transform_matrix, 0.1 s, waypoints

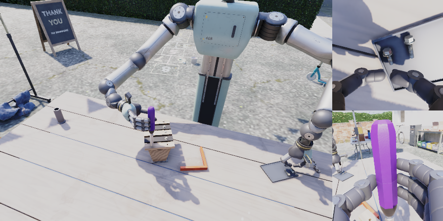R 645 -186 269, 34 94 2, 94 -34 2, 21, tips 0 -21 145, 23 18 146, 0 18 146, -23 17 146. L 449 479 23, -1 8 -100, 16 -98 -8, 5, tips 0 12 129, 23 -102 129, 0 -10 130, -23 -102 129. Base. Camera 1213 66 807, -75 -24 -61, -33 94 3
right matrix: -0.021 0.940 0.341 0.645 -0.013 -0.341 0.940 -0.186 1.000 0.015 0.019 0.269; gripper: 0.021; thumb: 0.000 -0.021 0.145; index: 0.023 0.018 0.146; middle: 0.000 0.018 0.146; ring: -0.023 0.017 0.146
left matrix: 0.987 0.163 -0.013 0.449 0.163 -0.983 0.080 0.479 0.000 -0.081 -0.997 0.023; gripper: 0.005; thumb: 0.000 0.012 0.129; index: 0.023 -0.102 0.129; middle: 0.000 -0.010 0.130; ring: -0.023 -0.102 0.129
base: 0.000 0.000 0.000

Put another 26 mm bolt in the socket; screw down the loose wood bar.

right matrix: -0.013 0.942 0.336 0.645 -0.008 -0.336 0.942 -0.187 1.000 0.010 0.012 0.262; gripper: 0.006; thumb: 0.000 0.010 0.129; index: 0.023 0.000 0.139; middle: 0.000 -0.001 0.139; ring: -0.023 0.001 0.139
left matrix: 0.986 0.170 -0.006 0.450 0.169 -0.982 0.082 0.479 0.008 -0.082 -0.997 0.024; index: 0.023 -0.103 0.129; middle: 0.000 -0.011 0.130; ring: -0.023 -0.103 0.129
